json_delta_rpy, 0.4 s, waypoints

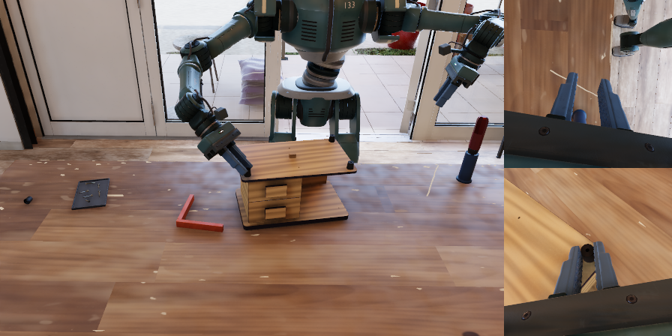R 655 -259 192, 38 69 -62, 87 -49 0, 16. L 399 303 277, -6 -37 -93, -99 17 0, 26. Base. Camera 1563 -218 753, -85 -2 -53, -3 100 0

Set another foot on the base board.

{"right": {"position": {"x": 0.5, "y": 0.5, "z": -2.7}, "rotation": {"roll": -0.2, "pitch": 0.1, "yaw": -0.1}, "grip": 0.00}, "left": {"position": {"x": 0.2, "y": 0.1, "z": -0.2}, "rotation": {"roll": -0.3, "pitch": -0.1, "yaw": 0.3}}, "base": {"forward": 0.2, "left": 0.0, "turn_left": 0.0}}
